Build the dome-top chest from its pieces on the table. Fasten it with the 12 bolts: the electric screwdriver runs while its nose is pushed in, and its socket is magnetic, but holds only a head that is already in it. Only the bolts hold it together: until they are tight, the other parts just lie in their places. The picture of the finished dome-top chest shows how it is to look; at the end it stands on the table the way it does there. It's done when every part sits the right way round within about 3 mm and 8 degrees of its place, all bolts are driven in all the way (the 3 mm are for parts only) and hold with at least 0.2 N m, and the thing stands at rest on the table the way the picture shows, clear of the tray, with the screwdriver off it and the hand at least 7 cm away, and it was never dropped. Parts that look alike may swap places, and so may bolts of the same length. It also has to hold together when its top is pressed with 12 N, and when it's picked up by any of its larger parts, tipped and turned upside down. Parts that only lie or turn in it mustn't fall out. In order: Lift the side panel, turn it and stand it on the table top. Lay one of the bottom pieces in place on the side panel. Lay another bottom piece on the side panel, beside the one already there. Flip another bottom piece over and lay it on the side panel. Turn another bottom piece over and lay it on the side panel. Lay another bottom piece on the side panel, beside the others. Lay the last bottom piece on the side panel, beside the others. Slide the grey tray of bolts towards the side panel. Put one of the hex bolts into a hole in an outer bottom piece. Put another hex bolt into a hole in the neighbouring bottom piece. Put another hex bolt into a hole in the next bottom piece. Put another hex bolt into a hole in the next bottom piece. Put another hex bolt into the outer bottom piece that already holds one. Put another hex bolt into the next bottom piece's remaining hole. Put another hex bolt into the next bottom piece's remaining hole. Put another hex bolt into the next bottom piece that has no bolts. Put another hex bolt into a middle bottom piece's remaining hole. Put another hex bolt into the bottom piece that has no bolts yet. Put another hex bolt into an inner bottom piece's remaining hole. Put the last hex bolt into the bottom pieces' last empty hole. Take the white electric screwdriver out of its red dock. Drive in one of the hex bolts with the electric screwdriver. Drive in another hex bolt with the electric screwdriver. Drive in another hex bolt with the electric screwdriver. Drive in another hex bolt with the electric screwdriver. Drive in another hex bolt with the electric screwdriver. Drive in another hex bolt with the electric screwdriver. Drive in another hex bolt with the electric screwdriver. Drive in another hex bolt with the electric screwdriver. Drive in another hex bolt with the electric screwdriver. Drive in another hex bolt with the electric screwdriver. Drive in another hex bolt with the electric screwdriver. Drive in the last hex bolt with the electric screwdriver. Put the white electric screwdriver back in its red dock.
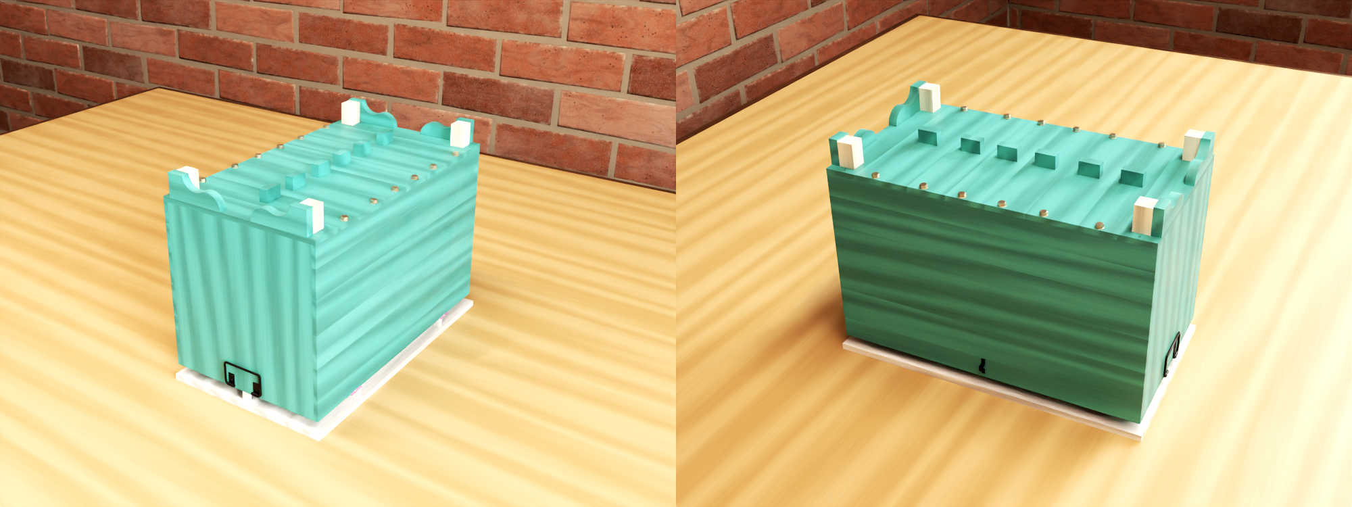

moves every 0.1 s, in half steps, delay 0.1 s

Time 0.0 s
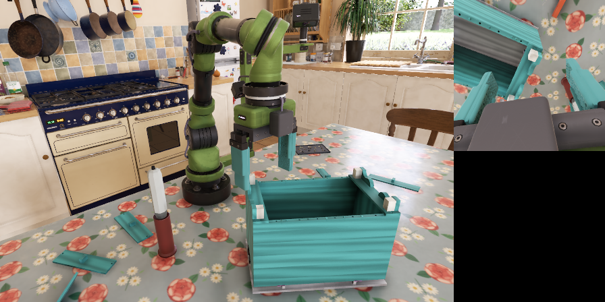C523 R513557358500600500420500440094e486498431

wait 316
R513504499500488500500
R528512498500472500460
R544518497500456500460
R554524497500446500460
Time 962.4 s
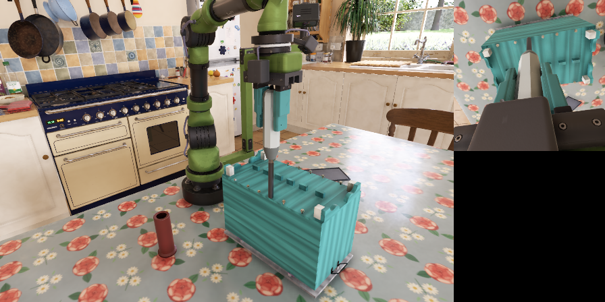C523 R518540375501600499433501574032e481494442

hold
hold
hold
hold
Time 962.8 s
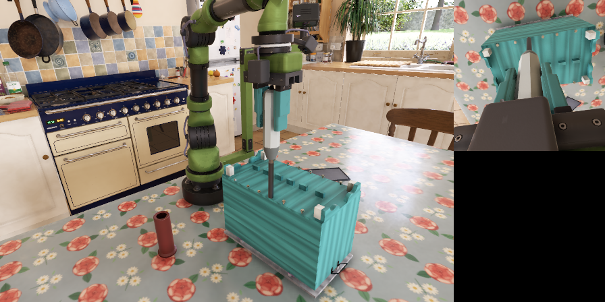C523 R518540375501600499432501573032e481494442

hold
hold
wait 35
R500504500
R500490500
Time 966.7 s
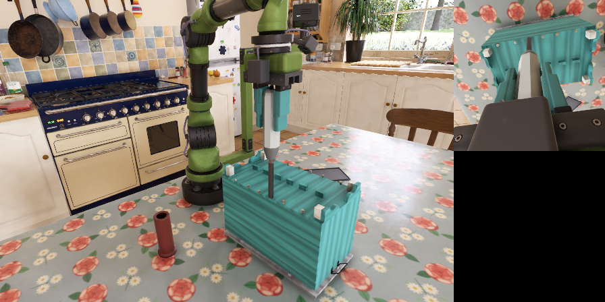C523 R518540375501600499433501574032e481494442

R504480495
R517476480
R528478471
R526492472
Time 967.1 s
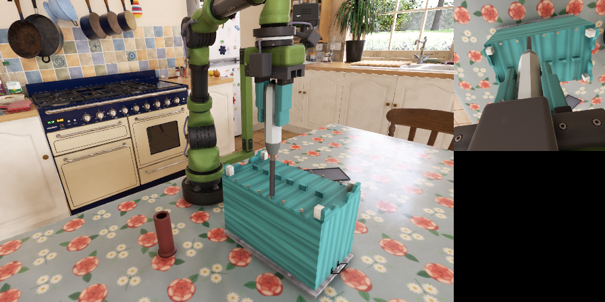C523 R520536373501600500433501574032e482495439

R518502479
R510508490
R502508497
R500506500
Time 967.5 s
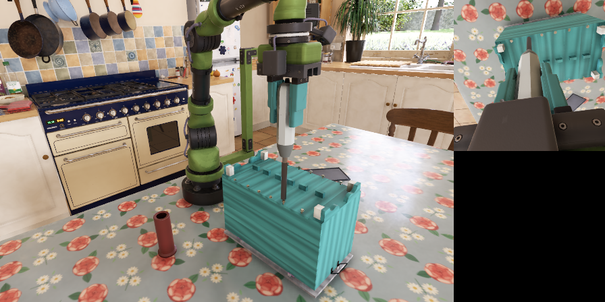C523 R524536369501600500433501574032e484497433

R500504500
R500506500
R500508500
R500510500
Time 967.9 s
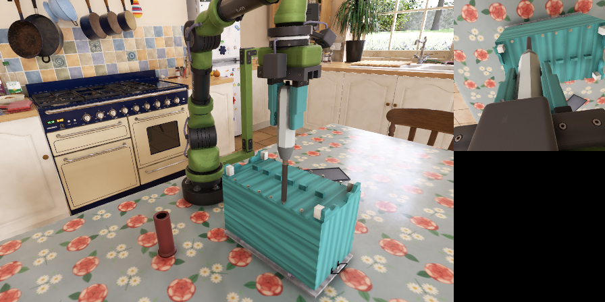C523 R524537369501600499433501574032e484497433

R500512500
R498512499
R500512500
hold
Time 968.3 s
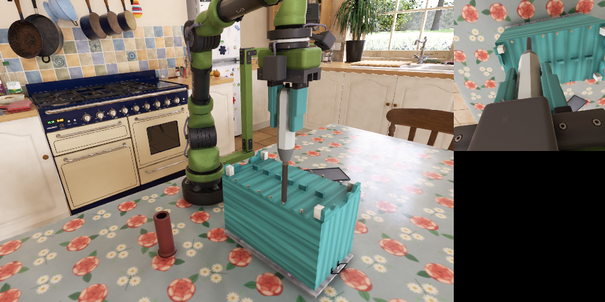C523 R524538368501600499433501574032e484497434

R502512501
hold
hold
hold
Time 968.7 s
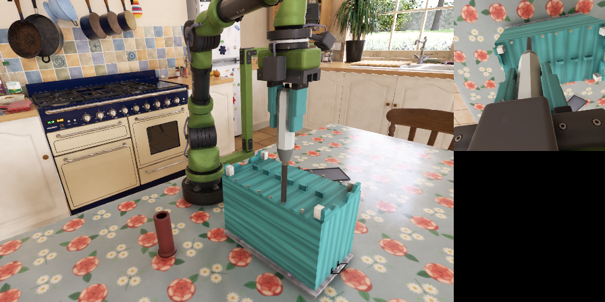C523 R524538369501600499433501574032e484496434

R501512498
hold
hold
R500508500
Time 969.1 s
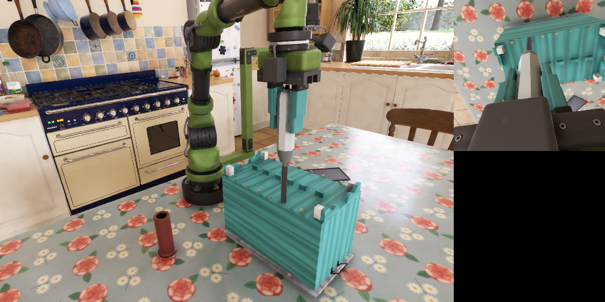C523 R524539369500600499433501574032e484497434

hold
hold
R500510500
hold
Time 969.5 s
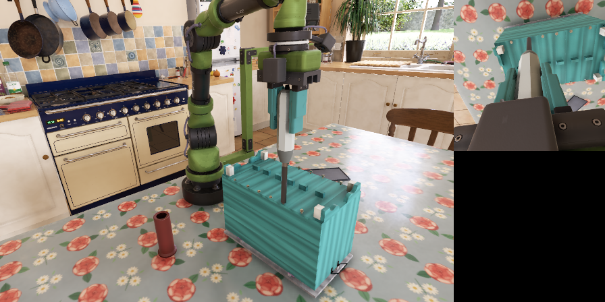C523 R524539369501600499433501574032e484497434

hold
hold
hold
R500510500
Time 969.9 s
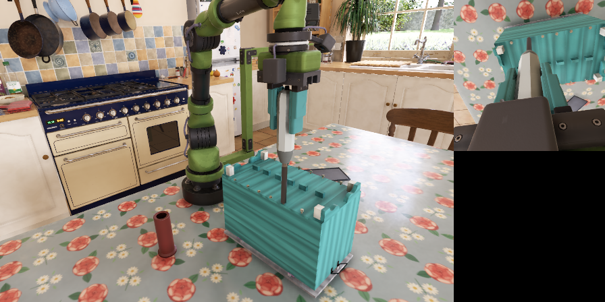C523 R524539369501600499433501574032e484496434

hold
hold
hold
hold
